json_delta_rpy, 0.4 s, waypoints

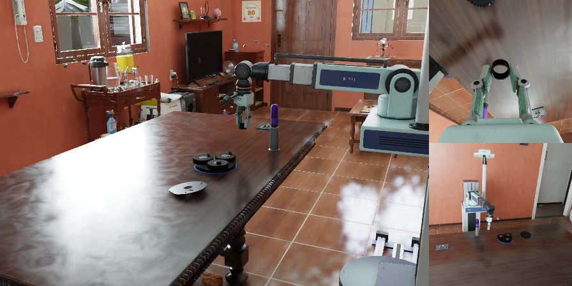R 649 83 143, 5 -5 -100, 93 -35 6, 33. Base. Camera -27 1755 578, 42 -86 -28, -90 -43 -2

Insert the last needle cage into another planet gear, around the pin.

{"arm": {"position": {"x": 19.8, "y": 109.4, "z": -12.8}, "rotation": {"roll": 0.1, "pitch": -0.4, "yaw": -4.9}, "grip": 0.25}}
